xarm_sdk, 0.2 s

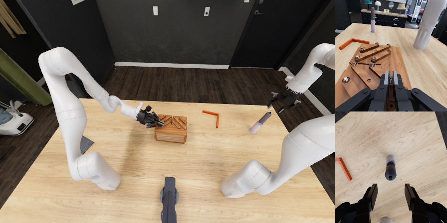R 439 -593 1030, 0 0 -100, -50 -87 0, 50. L 364 77 922, -16 -93 -33, -98 13 13, 6. Camera -84 4 1581, 64 4 -77, 6 -100 0
right.set_servo_cartesian([438.6, -592.9, 1029.5, -179.8, 0.2, -30.0])
right.set_gripper_position(496)
left.set_servo_cartesian([363.9, 76.9, 921.9, 158.5, -69.1, -77.1])
left.set_gripper_position(57)

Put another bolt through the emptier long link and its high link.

left.set_servo_cartesian([364.0, 75.9, 919.9, 158.5, -69.1, -77.1])
left.set_gripper_position(199)
